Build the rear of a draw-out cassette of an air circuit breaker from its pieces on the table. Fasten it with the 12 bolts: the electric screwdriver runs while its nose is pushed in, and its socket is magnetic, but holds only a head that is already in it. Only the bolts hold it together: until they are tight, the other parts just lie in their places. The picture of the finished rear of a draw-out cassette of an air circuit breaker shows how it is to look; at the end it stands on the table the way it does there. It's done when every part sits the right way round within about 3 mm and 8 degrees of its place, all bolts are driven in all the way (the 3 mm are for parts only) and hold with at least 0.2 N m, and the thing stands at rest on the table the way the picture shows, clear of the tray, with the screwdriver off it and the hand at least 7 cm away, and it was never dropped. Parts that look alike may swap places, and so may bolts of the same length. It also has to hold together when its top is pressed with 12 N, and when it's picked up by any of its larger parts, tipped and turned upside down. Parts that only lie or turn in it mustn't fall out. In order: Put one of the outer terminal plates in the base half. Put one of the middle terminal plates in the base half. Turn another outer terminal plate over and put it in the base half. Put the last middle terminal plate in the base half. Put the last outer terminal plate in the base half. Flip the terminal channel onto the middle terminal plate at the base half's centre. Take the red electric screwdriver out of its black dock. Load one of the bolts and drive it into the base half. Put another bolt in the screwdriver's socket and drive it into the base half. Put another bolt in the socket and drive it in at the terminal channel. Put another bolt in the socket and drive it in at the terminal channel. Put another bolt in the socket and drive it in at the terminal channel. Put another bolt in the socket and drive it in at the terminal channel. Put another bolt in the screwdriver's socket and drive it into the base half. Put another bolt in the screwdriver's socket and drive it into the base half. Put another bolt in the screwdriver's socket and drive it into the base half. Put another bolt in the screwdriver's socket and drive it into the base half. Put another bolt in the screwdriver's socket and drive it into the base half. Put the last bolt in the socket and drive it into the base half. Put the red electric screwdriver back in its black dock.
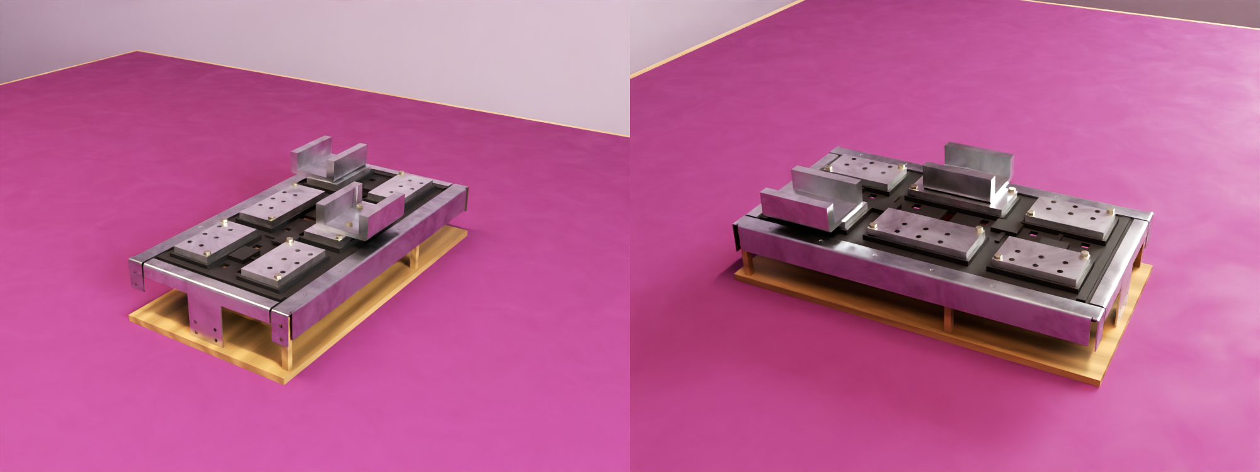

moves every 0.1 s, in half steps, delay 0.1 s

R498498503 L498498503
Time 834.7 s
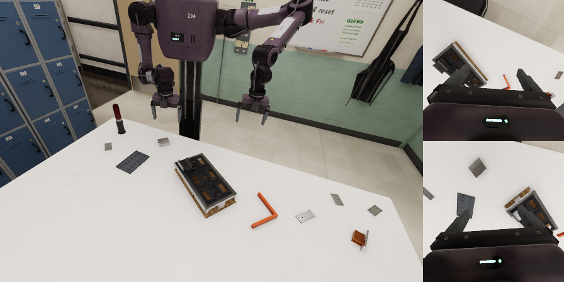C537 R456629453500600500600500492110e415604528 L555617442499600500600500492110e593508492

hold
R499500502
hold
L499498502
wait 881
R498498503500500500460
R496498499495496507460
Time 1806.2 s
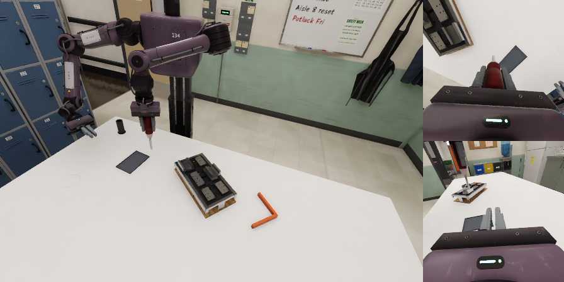C537 R371648435581516444443500418007e327569518 L441628426500600500401500484033e509533443

B491490500
B484482500
B477475500
B472469500
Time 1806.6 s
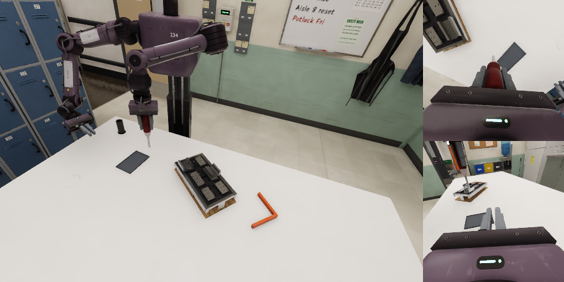C537 R367648440581517444443501418007e323569522 L436629431500600500401500484033e505533447

B467464499
B463460499
B460456500
B457453500
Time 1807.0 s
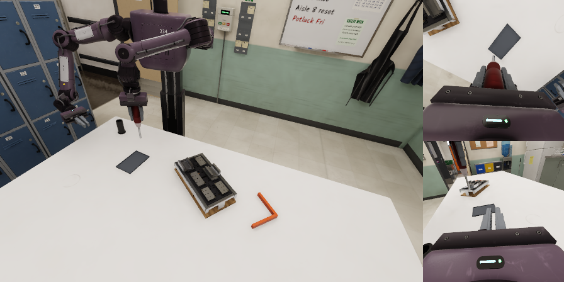C537 R350648457581516444443501418007e309569538 L420628449500600500401500484033e490533463

B455451499
B455451499
B456451500
B457453500
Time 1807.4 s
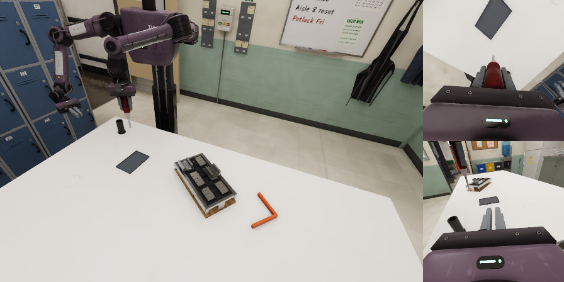C537 R330648479581516444443500418007e289569560 L400628471500600499401500484033e470533484

B460456499
B463459499
B467463500
L504498501 B472469500
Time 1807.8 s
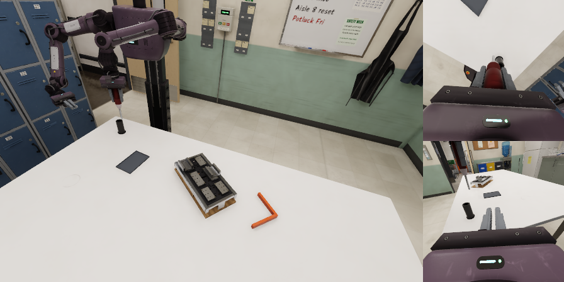C537 R312648499581516443443500418007e270569579 L382628490500600500401500484033e452533504

B477476500
B483482500
B490489500
B496495500
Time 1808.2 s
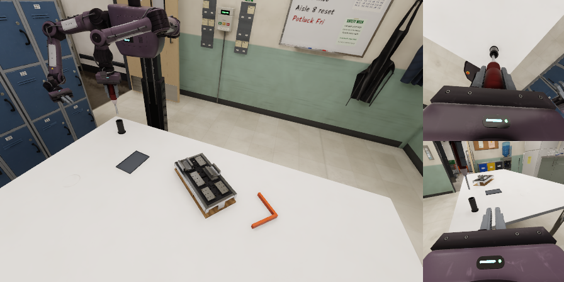C537 R303648509581516443443500418007e259569591 L372628500500600499401500484033e441533516

hold
hold
hold
hold
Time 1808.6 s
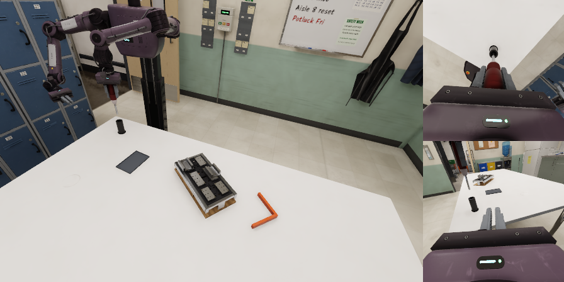C537 R303648509581516443443501418007e258569592 L372629499500600500401500484033e440533517

hold
hold
hold
hold
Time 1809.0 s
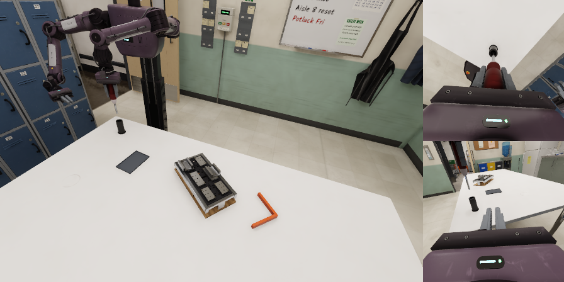C537 R302648509581516443443500418007e258569592 L372628500500600499401500484033e440533517

hold
hold
hold
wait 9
L502504504
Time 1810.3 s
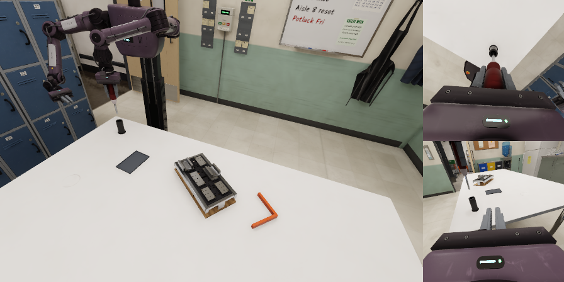C537 R302648509581516443443500418007e258569592 L372628500500600500401500484033e440533517

L501516503
L501524503
L501526503
L501520503
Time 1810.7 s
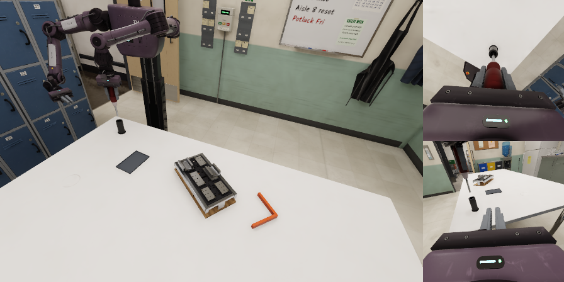C537 R302648509581516443443500418007e258569592 L372633500500600500401500484033e439535516

L502514504
L502506504
hold
L502496501
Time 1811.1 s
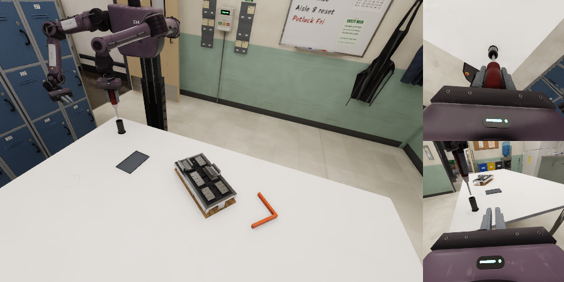C537 R302648509581516443443500418007e258569592 L371636500500600500401500484033e438538516

hold
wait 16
L505506503
L505518503500498500500
L504526505
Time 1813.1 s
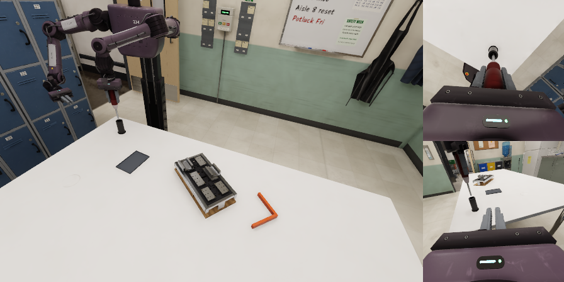C537 R302648509581516443443500418007e258569592 L372637500500600500401500484033e438538516

L502532504
L503538502
L503542502
L501542503499500502500
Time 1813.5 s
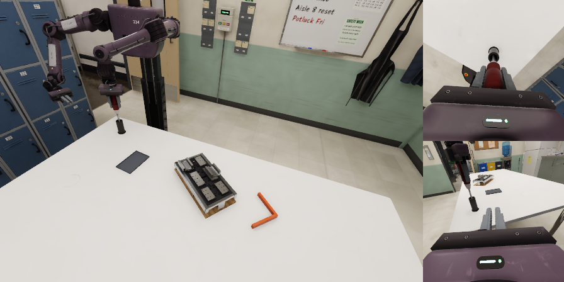C537 R302648509581516443443500418007e258569592 L372646501501600500401501483033e437543516

L502542504
L502534504
L502522501
L503514502
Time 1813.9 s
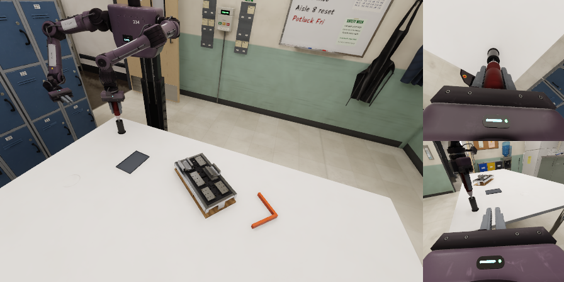C537 R302648509581516443443500418007e258569592 L372655501500600500401500483033e436549515

L503510502
L503508502
L502506501
L502504501
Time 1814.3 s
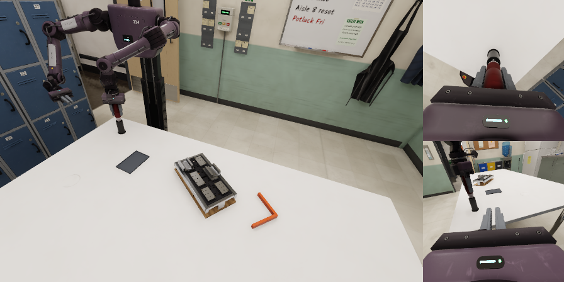C537 R302648509581516443443500418007e258569592 L372658501500600499401500483033e435551516

L503504502
L502504504
L503504502
L502504501
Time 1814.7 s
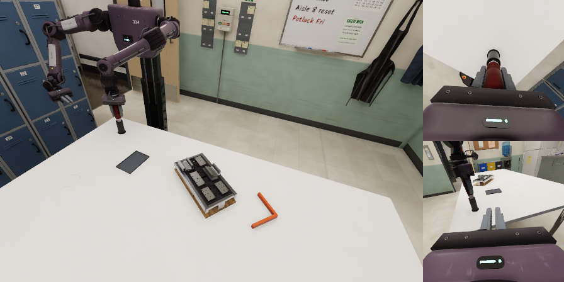C537 R302648509581516443443500418007e258569592 L372660501500600500401500483033e435552516

L502504501
L503502502
L503500502
hold
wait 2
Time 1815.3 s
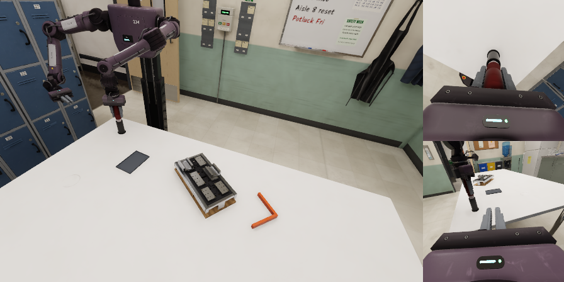C537 R302648509581516443443500418007e258569592 L372661501500600499401500483033e434553516

hold
hold
L503502502500500500519
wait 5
L502500501
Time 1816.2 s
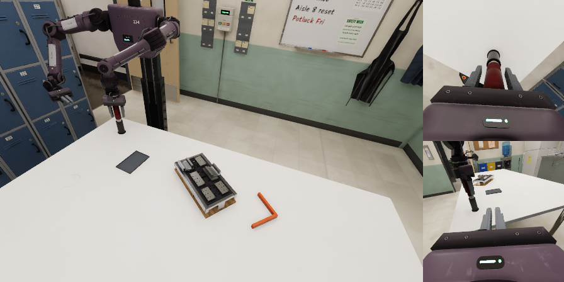C537 R302648509581516443443500418007e258569592 L372661501500600499401500483052e434553516

L502490501
L501474503e497480501
L502458504
L502452504
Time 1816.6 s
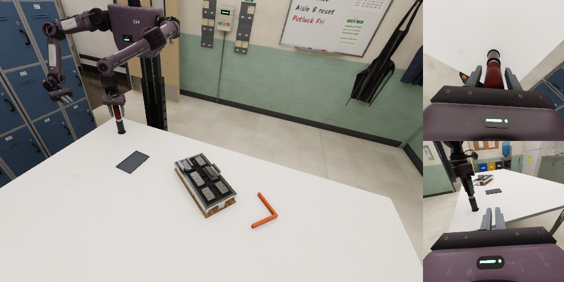C537 R302648509581516443443501418007e259569592 L372658501500600499401500483052e435551516

L502452504
L502450501
L502452501
L502450501
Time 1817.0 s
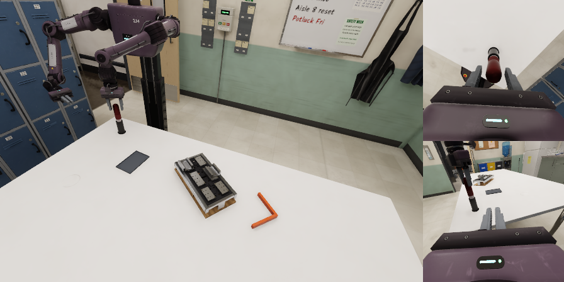C537 R302648509581516443443500418007e259569592 L372648501500600499401500483052e437544515

L503448502
L503446502
L501446503
L503452502
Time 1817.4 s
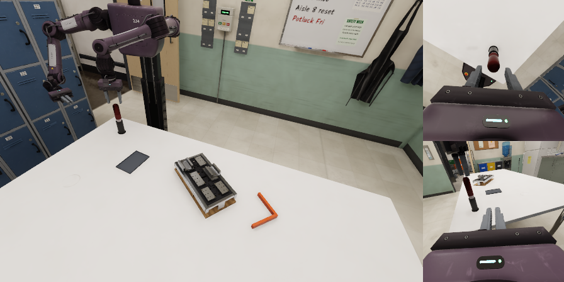C537 R302648509581516443443500418007e259569592 L372636501500600499401500483052e439538516

L503464502
L502476501
L502488501
Le492492504
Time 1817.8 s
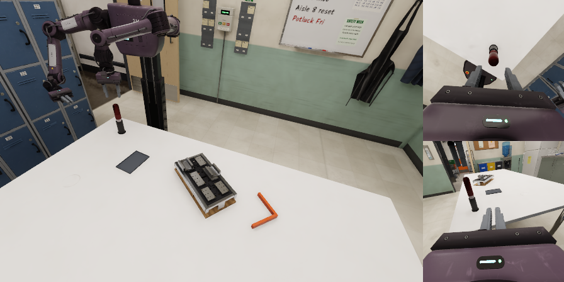C537 R302648509581516443443500418007e259569592 L372628501500600499401500483052e441534516

L503498502
hold
hold
hold
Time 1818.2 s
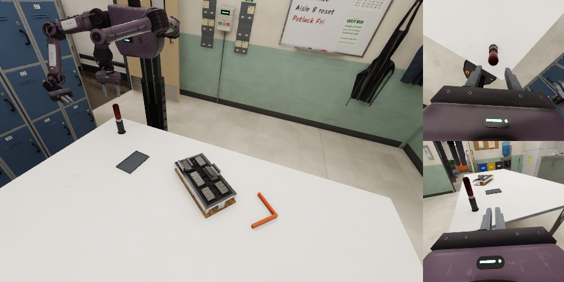C537 R302648509581516443443500418007e258569592 L372628501500600499401500483052e440533517

hold
hold
hold
hold
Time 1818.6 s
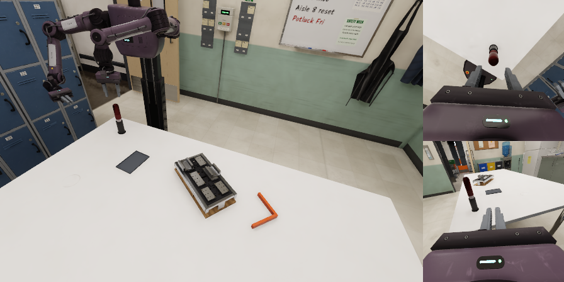C537 R302648509581516443443500418007e258569592 L372628501500600499401500483052e440533517

hold
hold
hold
hold
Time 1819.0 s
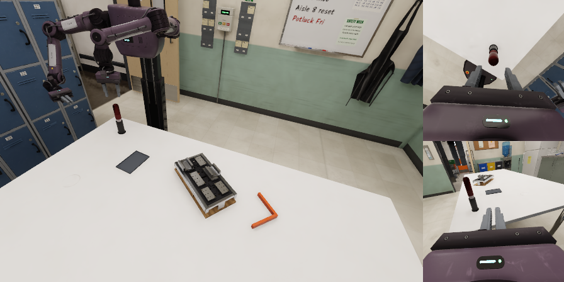C537 R302648509581516443443500418007e258569592 L372628501500600499401500483052e440533517

done
